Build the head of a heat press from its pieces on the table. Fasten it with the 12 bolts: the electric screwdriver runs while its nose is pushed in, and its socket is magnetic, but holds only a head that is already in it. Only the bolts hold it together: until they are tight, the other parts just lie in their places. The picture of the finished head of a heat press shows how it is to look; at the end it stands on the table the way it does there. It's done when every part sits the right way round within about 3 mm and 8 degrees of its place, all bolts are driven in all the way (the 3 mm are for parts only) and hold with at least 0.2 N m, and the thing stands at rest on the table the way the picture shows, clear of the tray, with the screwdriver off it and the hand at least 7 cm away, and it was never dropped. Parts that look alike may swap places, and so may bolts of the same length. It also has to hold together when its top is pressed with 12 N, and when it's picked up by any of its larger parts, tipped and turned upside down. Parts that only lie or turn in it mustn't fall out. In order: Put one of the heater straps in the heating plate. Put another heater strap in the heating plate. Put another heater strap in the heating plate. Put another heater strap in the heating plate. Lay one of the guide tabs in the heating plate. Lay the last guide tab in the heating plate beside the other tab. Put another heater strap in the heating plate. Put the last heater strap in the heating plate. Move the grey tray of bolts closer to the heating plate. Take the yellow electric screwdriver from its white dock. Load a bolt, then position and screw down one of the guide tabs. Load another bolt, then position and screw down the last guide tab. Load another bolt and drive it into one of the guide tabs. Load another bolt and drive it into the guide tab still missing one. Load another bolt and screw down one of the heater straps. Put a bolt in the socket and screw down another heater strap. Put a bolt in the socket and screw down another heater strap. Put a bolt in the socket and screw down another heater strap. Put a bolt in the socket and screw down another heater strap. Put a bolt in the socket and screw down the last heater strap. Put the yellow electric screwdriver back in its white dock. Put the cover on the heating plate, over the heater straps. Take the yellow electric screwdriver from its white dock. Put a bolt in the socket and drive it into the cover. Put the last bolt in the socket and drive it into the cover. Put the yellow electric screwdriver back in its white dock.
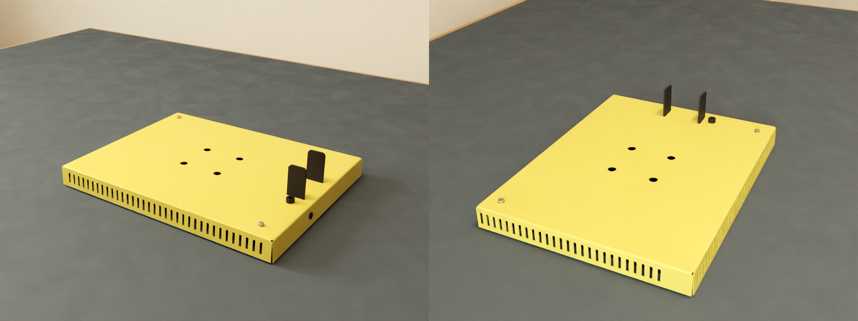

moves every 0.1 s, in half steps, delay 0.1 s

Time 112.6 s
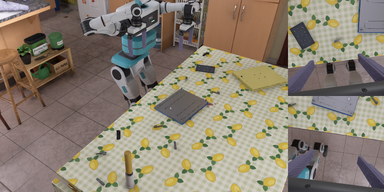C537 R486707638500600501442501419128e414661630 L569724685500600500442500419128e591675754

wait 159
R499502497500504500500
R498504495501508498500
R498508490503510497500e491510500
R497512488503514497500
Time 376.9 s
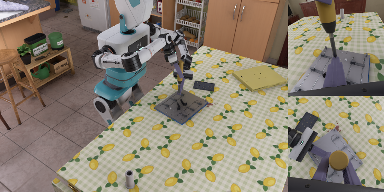C537 R553728598540591500497501400031e482666537 L551765599475548416404501529000e561725730

R500498496502550501500
R498498495502550501500
R497498497502550501500
R497498497502550501500
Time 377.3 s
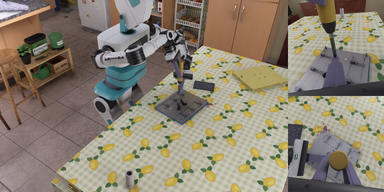C537 R554728597537592485460501408031e487662545 L551765599475548416404501529000e561725730

R497498497500550500500
R496498498500540500500
R498498499 L500500500
hold
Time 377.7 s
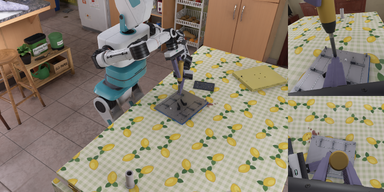C537 R553728597530592473431501428031e491660553 L551765599475548416404501529000e561725730

hold
hold
hold
hold
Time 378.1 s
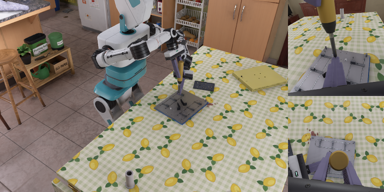C537 R553728596529592473430501429031e491660553 L551765599475548416404501529000e561725730

hold
hold
hold
R500498500501502503500 L500502500500500500514
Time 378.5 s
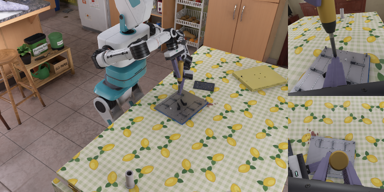C537 R553728597529592473430501429031e491660553 L551765599475548416404500529000e561725730

L500502500500500500509
R499498502500500500500
hold
hold
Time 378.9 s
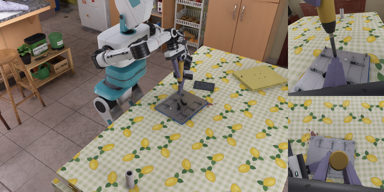C537 R553728596529592473429501429031e492660553 L551765599474548416404500529000e561726730

L500500500
R498498499500494500500 L503506508502500501500
R498496499501482503500 L505518522501498503500
R499496502503468503500e486502476 L508526527502494510500
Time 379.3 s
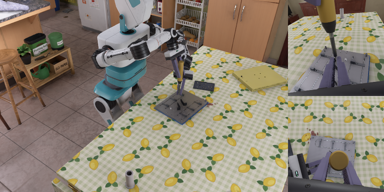C537 R553728597529592473431501428031e491660553 L552766600474548416404500529008e561725730

R500494504502456505500 L505522522507486523500
R500492504502448505500 L502514514512478538500
R500492504503444503500 L499508506516472549500
R500492504502442501500 L500502500517470556500
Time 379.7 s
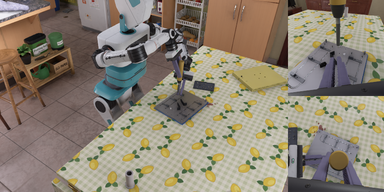C537 R553727597532593485456500410031e488662546 L553770605475548416403482519008e559724734

R503492503501442498500 L500500500516468557500
R501492503500444496500 L499500502517468556500
R500490504500446496500 L500500500517468556500
R498492504500454496500 L500500500516468557500
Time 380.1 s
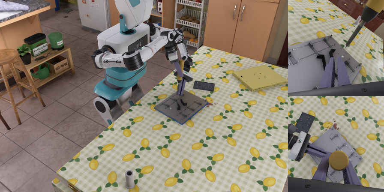C537 R553726598537593501499501400031e483667537 L553770605474549416418443492008e559723734

R500494504500466496500 L502500501518468558500
R500496504500480496500 L502500501518468558500
R499496502499492497500 L502500501517466556500e507486499
L500500500517466556500
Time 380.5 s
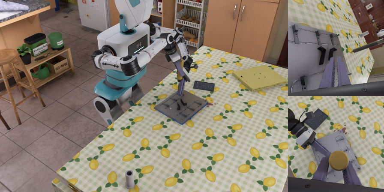C537 R553725599538592511525501403031e480671533 L553770605474549417455417466008e560722734

R500498500 L499500502516468557500
L499502502516468557500
L502500501519466556500
L500498500519466556500
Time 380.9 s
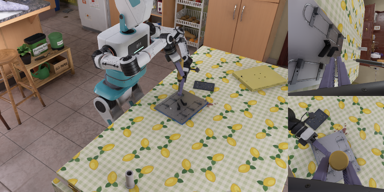C537 R553725599539592511526500404031e480671533 L553771605474549417503414449008e561720734

L499498502516468557500
L500498500516468557500
L500502500517466556500
L500502500517466556500
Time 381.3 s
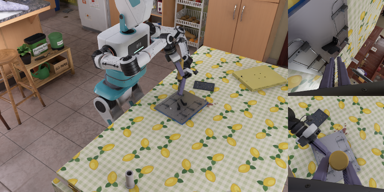C537 R553725599539592511526500403031e480671533 L554770605474549417551434445008e562719733

L500500500517466556500
L499500502517466556500e507486499
L499500502515468555500
L500500500514472548500
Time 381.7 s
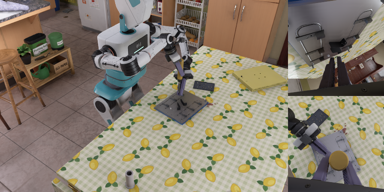C537 R553725599539592511526500403031e480671533 L554771605475550417585470456008e563717733

L500502500511478535500
L500500500507486523500
L500500500
hold
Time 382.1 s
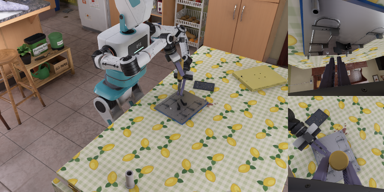C537 R553725599539592511526500403031e480671533 L554771605475550417596499471008e563716733

hold
hold
hold
hold
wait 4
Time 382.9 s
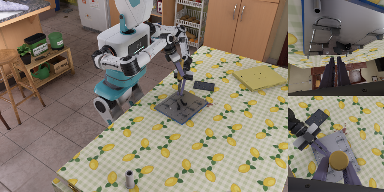C537 R553725599539592511526500403031e480671533 L554771605475550417596500471008e563716733

hold
hold
hold
hold
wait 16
